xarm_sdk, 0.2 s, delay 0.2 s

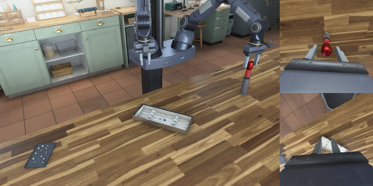R 335 -348 273, 0 0 -100, 36 93 0, 30. L 602 222 205, 0 0 -100, -19 -98 0, 62. Base. Camera 1269 -883 742, -75 39 -53, 49 87 -6
right.set_servo_cartesian([334.8, -348.0, 272.7, 179.9, -0.2, 158.7])
right.set_gripper_position(236)
left.set_servo_cartesian([602.3, 222.1, 204.5, 179.8, 0.1, -11.2])
left.set_gripper_position(482)
base.move(0.0, 0.0, 0.0)

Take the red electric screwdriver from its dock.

right.set_servo_cartesian([335.1, -347.9, 272.6, 179.9, -0.2, 158.7])
left.set_servo_cartesian([602.4, 221.7, 160.9, 179.8, 0.0, -11.2])
